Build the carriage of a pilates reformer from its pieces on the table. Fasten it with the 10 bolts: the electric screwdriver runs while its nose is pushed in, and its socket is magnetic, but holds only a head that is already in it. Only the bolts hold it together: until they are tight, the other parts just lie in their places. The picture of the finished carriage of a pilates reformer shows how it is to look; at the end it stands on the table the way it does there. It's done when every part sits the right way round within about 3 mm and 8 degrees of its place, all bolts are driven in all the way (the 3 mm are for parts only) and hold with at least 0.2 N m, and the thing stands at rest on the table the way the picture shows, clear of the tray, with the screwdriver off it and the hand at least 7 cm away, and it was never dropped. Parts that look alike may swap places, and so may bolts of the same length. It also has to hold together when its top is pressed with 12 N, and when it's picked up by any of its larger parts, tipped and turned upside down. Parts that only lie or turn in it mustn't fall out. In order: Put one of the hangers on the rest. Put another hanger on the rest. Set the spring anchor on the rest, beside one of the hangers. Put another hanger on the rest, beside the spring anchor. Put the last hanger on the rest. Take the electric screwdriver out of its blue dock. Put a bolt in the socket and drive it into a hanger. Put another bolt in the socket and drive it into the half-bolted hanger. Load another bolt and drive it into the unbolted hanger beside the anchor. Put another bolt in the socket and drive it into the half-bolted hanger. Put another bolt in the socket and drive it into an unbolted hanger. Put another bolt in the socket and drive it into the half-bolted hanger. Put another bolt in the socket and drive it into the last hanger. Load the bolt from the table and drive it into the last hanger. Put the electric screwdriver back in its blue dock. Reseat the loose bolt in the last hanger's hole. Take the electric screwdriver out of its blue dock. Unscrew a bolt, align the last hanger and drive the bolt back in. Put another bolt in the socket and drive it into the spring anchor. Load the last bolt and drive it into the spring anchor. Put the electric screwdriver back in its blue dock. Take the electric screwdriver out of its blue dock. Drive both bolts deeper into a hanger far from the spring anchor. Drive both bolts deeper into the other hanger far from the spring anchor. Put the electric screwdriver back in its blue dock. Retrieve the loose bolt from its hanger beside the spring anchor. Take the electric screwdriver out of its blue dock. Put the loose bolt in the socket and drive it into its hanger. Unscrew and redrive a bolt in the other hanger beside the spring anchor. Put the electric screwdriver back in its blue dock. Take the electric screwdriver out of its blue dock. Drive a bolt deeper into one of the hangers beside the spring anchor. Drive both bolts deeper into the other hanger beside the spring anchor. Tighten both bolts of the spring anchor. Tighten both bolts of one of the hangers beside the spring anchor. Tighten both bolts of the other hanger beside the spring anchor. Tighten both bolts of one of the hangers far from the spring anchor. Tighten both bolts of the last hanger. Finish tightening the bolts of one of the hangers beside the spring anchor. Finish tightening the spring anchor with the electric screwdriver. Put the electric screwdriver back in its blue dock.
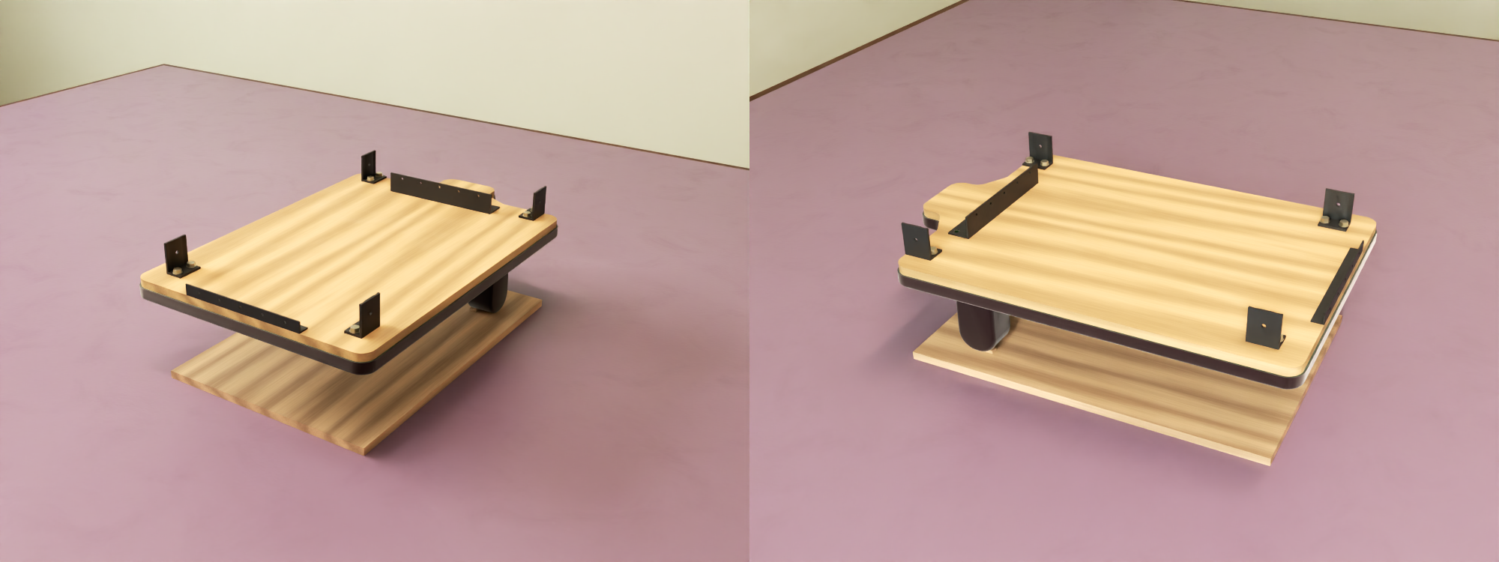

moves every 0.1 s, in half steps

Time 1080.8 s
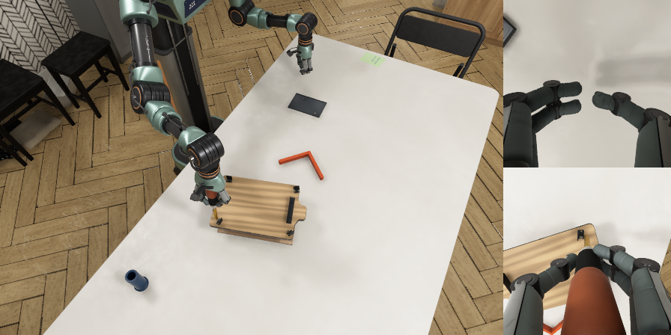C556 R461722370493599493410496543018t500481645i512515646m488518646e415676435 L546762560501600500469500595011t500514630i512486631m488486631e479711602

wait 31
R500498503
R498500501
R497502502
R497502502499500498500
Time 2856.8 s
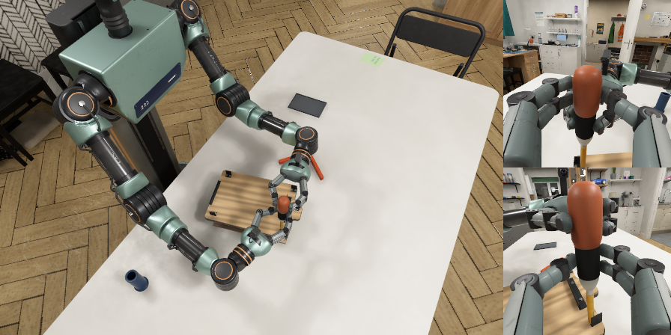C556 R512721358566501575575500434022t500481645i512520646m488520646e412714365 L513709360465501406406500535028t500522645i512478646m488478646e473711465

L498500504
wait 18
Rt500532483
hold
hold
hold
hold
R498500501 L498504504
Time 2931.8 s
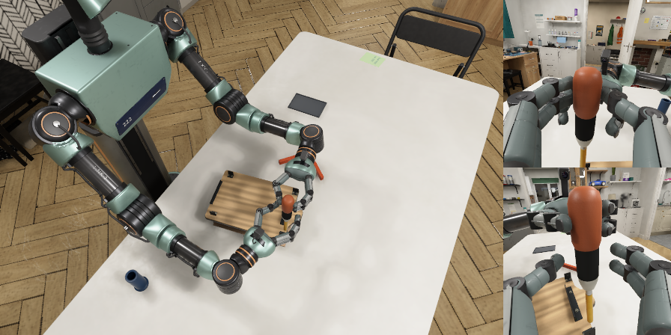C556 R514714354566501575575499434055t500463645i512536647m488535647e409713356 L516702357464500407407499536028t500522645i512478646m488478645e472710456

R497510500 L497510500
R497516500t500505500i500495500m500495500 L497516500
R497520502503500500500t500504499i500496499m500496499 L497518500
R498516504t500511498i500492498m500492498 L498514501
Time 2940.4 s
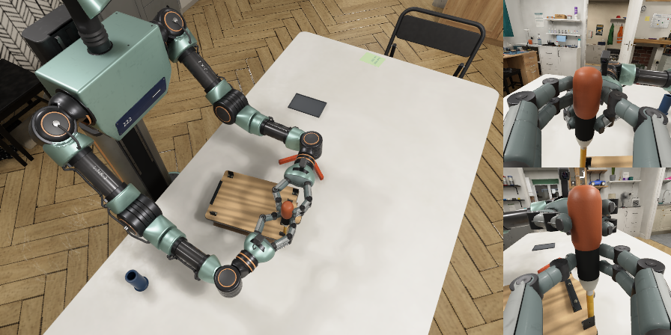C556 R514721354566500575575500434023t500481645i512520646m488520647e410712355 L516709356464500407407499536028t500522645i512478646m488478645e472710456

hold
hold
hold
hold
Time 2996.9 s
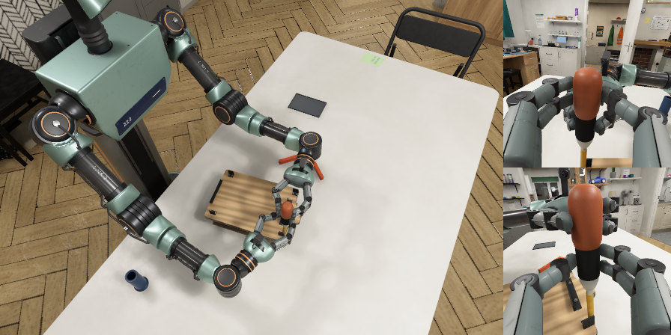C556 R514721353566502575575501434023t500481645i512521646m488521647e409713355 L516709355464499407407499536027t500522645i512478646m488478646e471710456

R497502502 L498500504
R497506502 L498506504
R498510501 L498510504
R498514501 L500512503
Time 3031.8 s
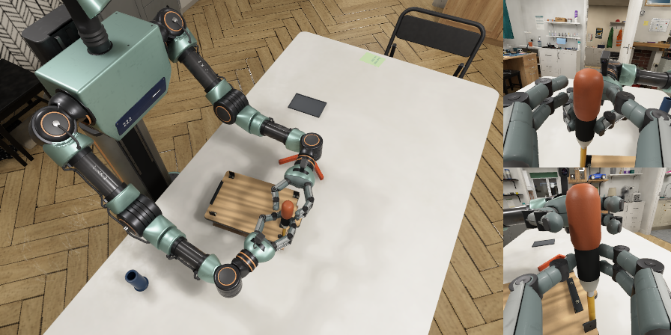C556 R514721353566505575575500434022t500481644i512520646m488520646e410712355 L516709355464497407407498536046t500532645i512469647m488469647e472710456

L499500508497500502500
hold
hold
hold
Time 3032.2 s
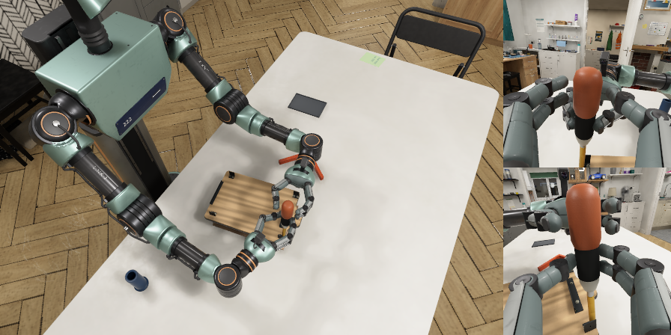C556 R514721353566505575575500434022t500481644i512520646m488520646e410712355 L516709356464495407407497536046t500532645i512469647m488469647e472710456

Lt500495500i500506500m500506500
hold
Lt500495500i500506500m500506500
Lt500495500i500506500m500506500
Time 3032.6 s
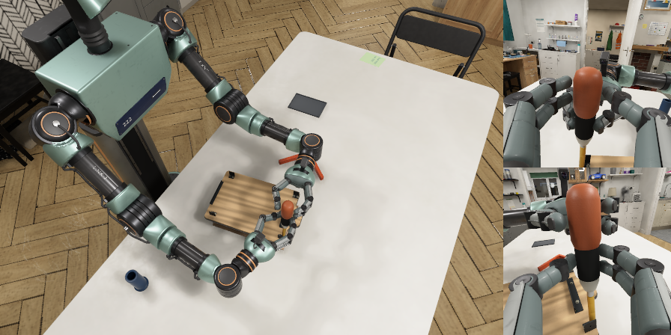C556 R514721353566505575575500434022t500481644i512520646m488520646e410712355 L516709356464495407407497536036t500527645i512475647m488474647e472710456

Lt500495500i500506500m500506500
Lt500495500i500506500m500502500
Lt500495498i500505498m500505498
Lt500482493i500514495m500515495
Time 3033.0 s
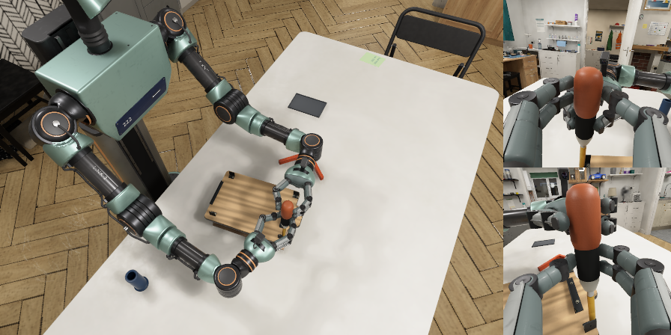C556 R514721353566505575575500434022t500481644i512520646m488520646e410712355 L516709356464495407407497536031t500525646i512478647m488477647e472710456

Lt500470486i500524490m500524490
Lt500467483i500526489m500527489
Li500527489m500527489
Lt500468484
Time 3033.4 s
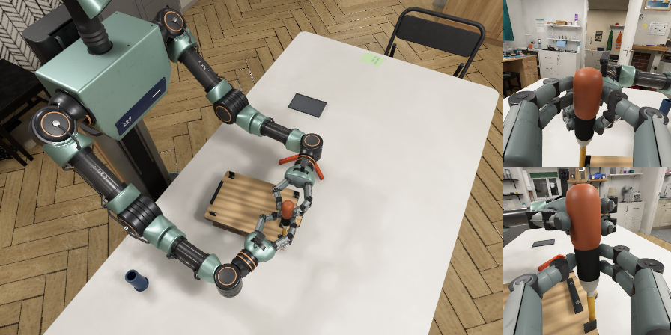C556 R514721353566505575575500434022t500481644i512520646m488520646e410712355 L516709356464495407407497536027t500523644i512479646m488478646e472710456

hold
hold
hold
hold
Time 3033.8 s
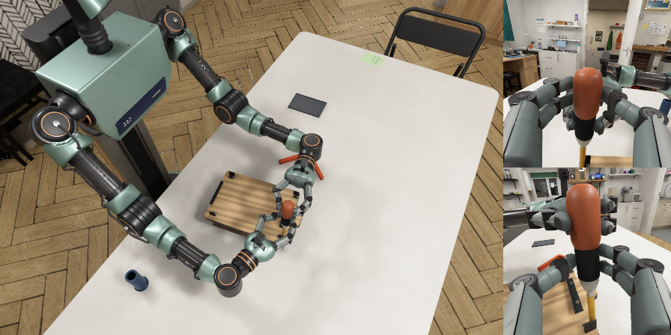C556 R514721353566505575575500434022t500481644i512520646m488520646e410712355 L516709356464495407407497536027t500523644i512479646m488478646e472710456

hold
hold
hold
hold
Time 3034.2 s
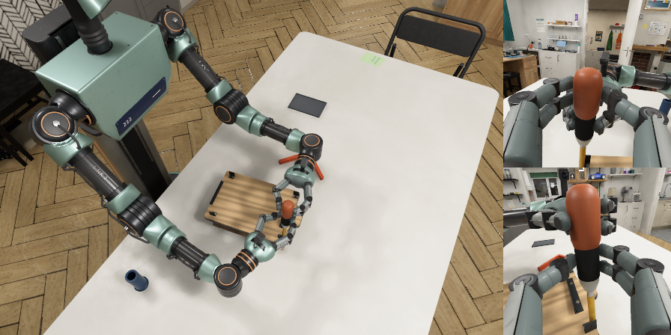C556 R514721353566505575575500434022t500481644i512520646m488520646e410712355 L516709356464495407407497536027t500522644i512479646m488478646e472710456

hold
hold
R496500501 L500502503
R497504500 L500506503
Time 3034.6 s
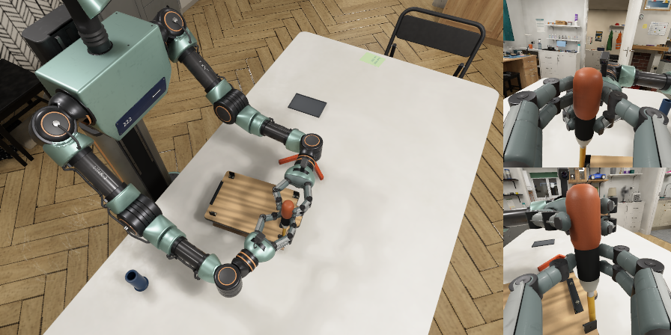C556 R514721353566505575575500434022t500481644i512520646m488520646e410712355 L516709356464495407407498536027t500523644i512479646m488478646e472710456

R497508500 L500510503
R496510501 L500512503
R497508500 L500510503500500500500
R497506500
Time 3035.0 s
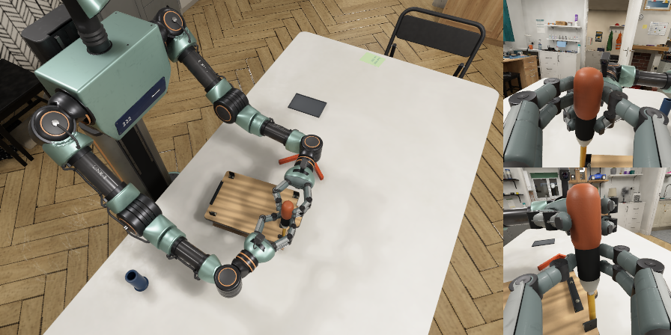C556 R514722353566504575575500434022t500481644i512520647m488521647e410712355 L516710356464494407407498536027t500523645i512479646m488479646e472709456

Ri500471487
Rm500471487
Li500526489
L498506501
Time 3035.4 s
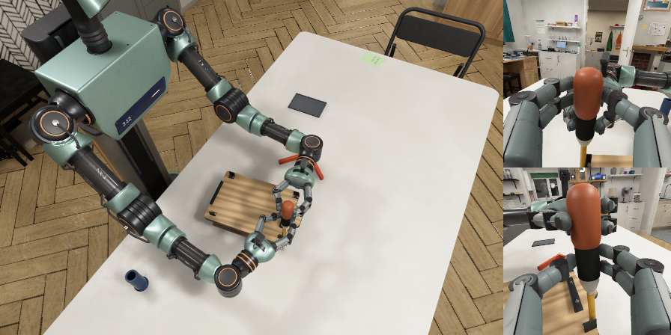C556 R514722354566504575575500434022t500481644i512520647m488520647e410712355 L516710356464494407407498536027t500523645i512479646m488479646e473709456

hold
R497500500 L498502501
R497496500 L498498504
R497494500 L498496504
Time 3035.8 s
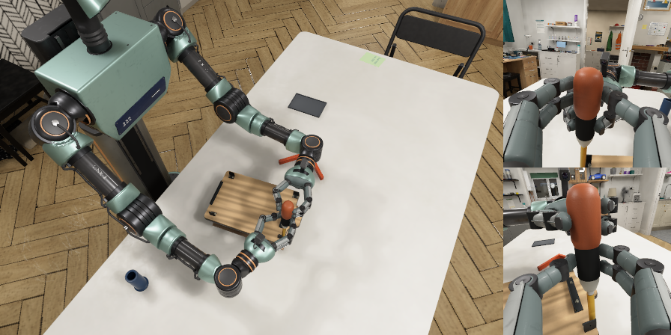C556 R514722353566504575575500434022t500481644i512520647m488520647e410712355 L516710356464494407407498536027t500523645i512479646m488479646e472709456

R496494501 L498494504
Ri500472487
R497498500
R497498500
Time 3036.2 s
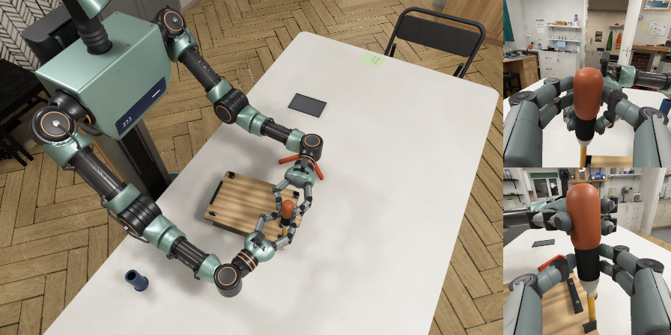C556 R514721354566505575575500434022t500481644i512520647m488520647e410712355 L516709356464495407407498536027t500523645i512479646m488479646e472709456

hold
hold
hold
hold
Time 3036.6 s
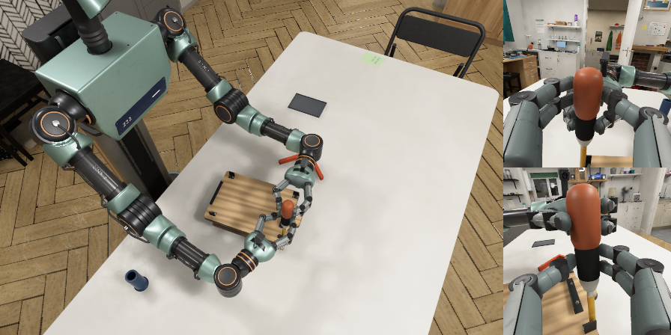C556 R514721354566505575575500434022t500481644i512520647m488520647e410712355 L516709356464495407407498536027t500523645i512479646m488479646e472709456

hold
hold
R497502500 L500502503
R497506500 L500506503
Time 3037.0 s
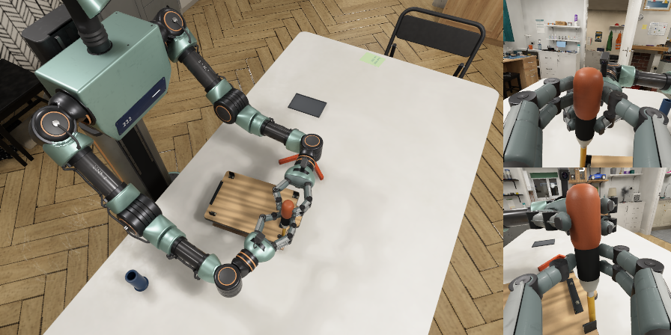C556 R514721353566505575575500434022t500481644i512520647m488520647e410712355 L516709356464495407407498536027t500523645i512479646m488479646e472709456

R497508500 L498510504
R497508500 L497510502
hold
L498506501
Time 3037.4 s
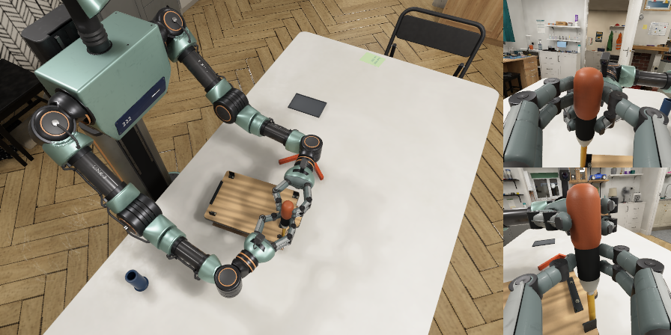C556 R514722354566504575575500434022t500481644i512520647m488520647e410712355 L516710356464494407407498536027t500523645i512479646m488479646e472709456

L500506503
hold
hold
R497504500
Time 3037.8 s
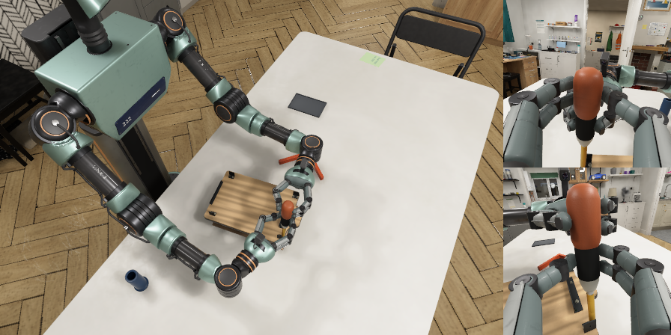C556 R514722354566504575575500434022t500481644i512520647m488520647e410712355 L516710356464494407407498536027t500523645i512479646m488479646e473709456

R497502500 L497504502
R499498498 L498498504
R499494498 L500494503
R499492498 L500494503
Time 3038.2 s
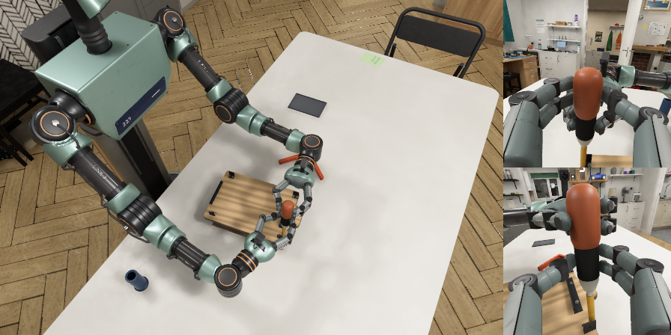C556 R514722354566504575575500434022t500480644i512520646m488520647e410712355 L516710356464494407407498536027t500523645i512479646m488479646e472709456

hold
L497498502
hold
hold
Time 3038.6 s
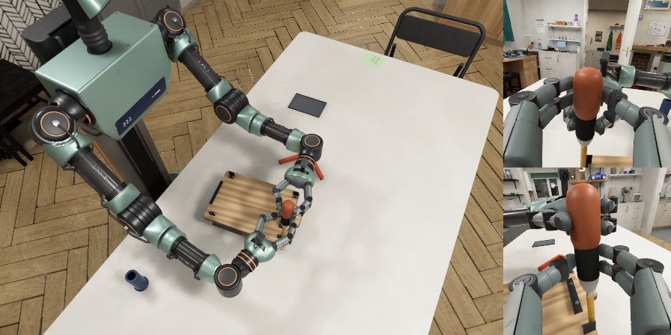C556 R514721353566505575575501434022t500480644i512520646m488520647e410712355 L516709356464495407407498536027t500523645i512479646m488479646e472709456

R497498500
hold
hold
hold
